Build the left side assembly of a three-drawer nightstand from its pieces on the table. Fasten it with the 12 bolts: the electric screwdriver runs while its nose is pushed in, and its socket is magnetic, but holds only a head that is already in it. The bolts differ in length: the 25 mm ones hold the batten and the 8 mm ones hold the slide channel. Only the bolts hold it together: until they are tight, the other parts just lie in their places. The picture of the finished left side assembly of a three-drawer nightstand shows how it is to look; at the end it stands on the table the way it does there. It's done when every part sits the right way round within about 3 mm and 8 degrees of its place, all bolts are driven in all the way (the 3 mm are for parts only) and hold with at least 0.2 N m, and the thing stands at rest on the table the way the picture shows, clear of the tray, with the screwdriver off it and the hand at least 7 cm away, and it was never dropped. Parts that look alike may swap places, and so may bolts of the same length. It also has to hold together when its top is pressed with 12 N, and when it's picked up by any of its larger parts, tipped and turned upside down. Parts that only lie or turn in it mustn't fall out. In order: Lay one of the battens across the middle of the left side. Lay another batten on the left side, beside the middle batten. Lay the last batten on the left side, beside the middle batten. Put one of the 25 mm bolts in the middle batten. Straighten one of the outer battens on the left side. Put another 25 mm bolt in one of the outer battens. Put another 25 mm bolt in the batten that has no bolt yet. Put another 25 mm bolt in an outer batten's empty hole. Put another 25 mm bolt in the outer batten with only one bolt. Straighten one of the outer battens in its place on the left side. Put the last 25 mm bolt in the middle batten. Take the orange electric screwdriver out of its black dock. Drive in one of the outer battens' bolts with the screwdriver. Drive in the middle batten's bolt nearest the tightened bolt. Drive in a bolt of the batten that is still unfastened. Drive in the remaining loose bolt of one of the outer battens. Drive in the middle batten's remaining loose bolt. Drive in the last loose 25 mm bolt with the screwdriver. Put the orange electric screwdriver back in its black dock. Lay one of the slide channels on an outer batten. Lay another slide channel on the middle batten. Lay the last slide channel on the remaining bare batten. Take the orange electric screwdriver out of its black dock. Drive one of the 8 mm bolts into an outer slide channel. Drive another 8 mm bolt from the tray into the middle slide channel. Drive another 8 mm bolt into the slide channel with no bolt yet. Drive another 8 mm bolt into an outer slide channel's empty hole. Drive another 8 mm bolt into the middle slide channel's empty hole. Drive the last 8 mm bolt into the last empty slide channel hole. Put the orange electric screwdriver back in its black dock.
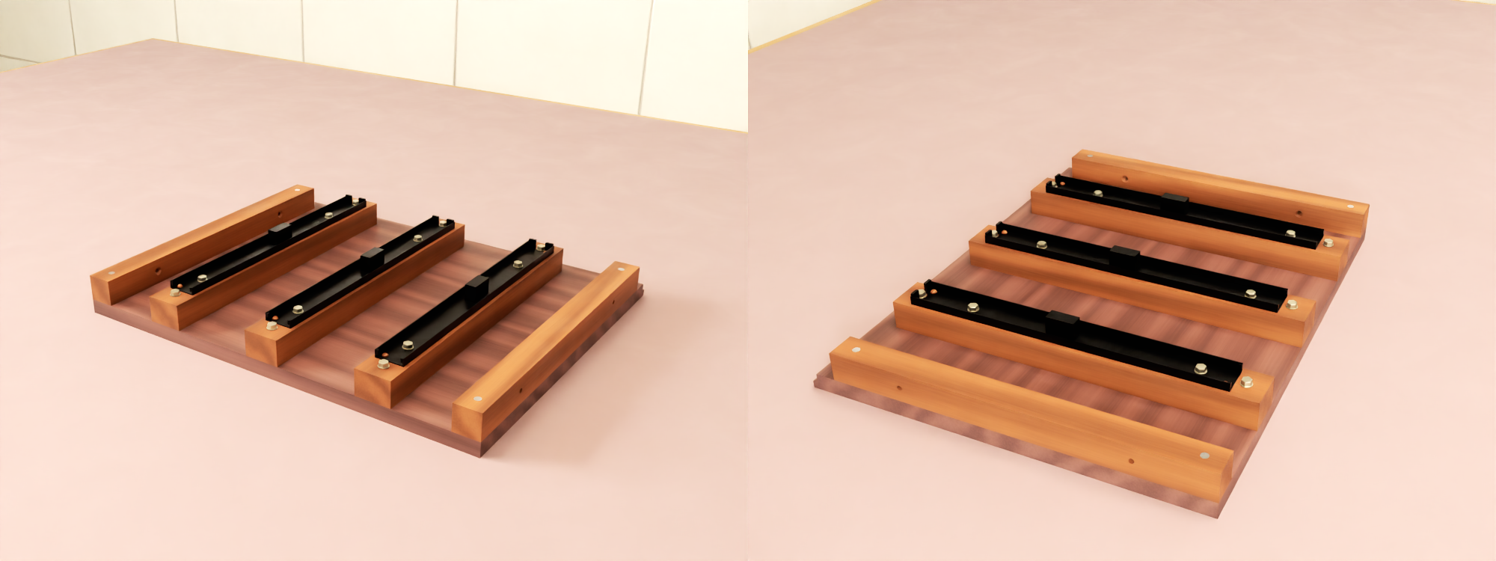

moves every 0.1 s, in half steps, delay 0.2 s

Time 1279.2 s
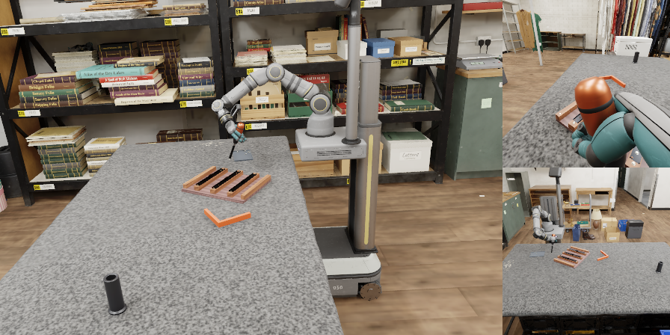C522 R479649719567572482476498403000t512528601i517534602m504536601e521582765

R480484434479540474500
R482482434479540474500
R484482433479540476500
R487482437481538478500
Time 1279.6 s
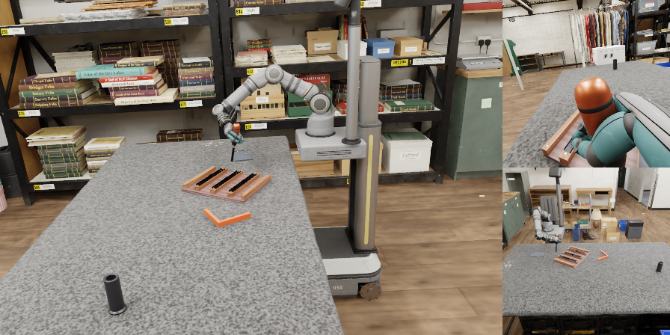C522 R476646707571558461456493410000t512528601i517534602m504536601e520584765

R487484443482534480500
R491486455486528485500
R494488468489520489500i497486492
R498492480493514495500
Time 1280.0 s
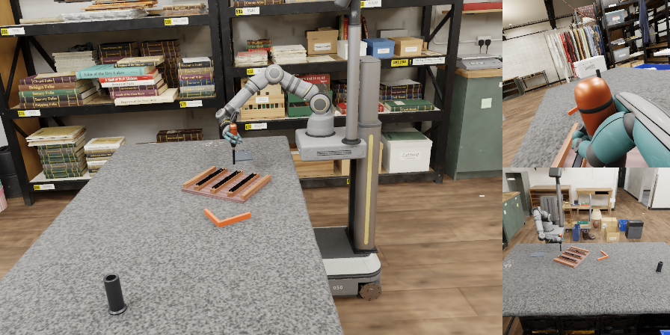C522 R474643697568544442439491422000t512528601i517534602m504536601e519584766

Ri497487493
Rt502510497
Ri497485491
hold
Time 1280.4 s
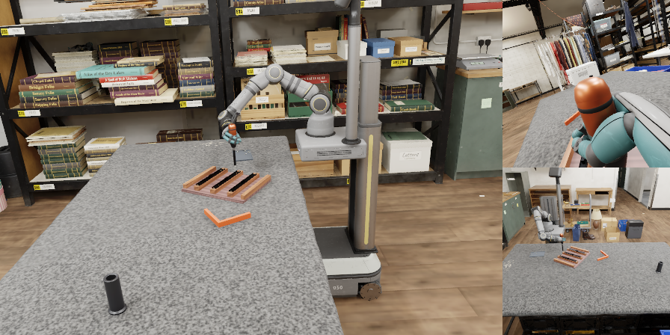C522 R473642693565539435433491427000t513528601i518537604m504536601e520584766

R500496502i497486492
Ri497486491
Ri497486492
Ri497487492
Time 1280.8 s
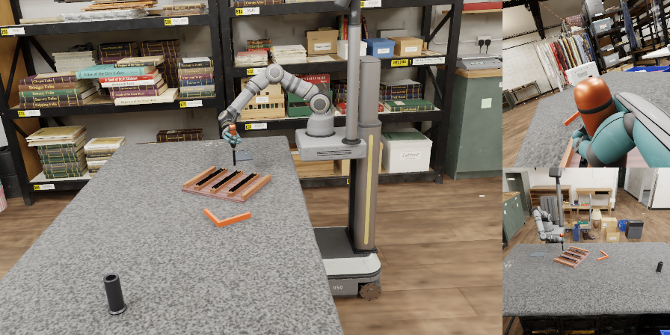C522 R473642693565539435432490427000t512528601i517535603m504536601e520583766

R500498502i497487492
hold
R500498502502500500500i497485490
Ri497485491
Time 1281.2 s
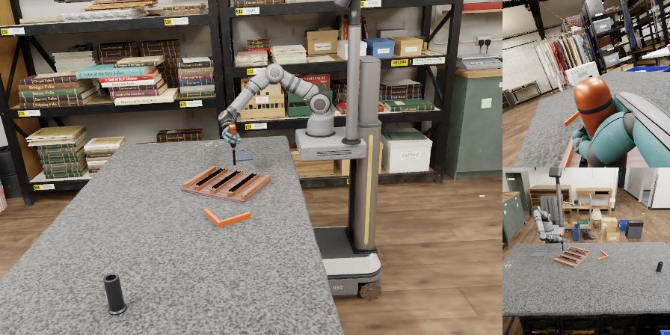C522 R474642693565540435432490427000t512528601i517534602m504536601e520583766

hold
hold
Ri498487492
hold
